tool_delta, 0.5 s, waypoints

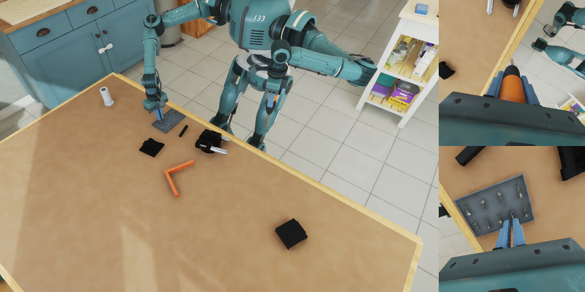R -292 988 1001, 5 100 -5, -67 0 -74, 7. L 201 725 824, 0 100 0, 32 0 95, 36. Base. Camera 1019, 0 77 64, 100 0 0

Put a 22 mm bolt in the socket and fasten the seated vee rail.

R506504513500500499502 L500500499500500500490
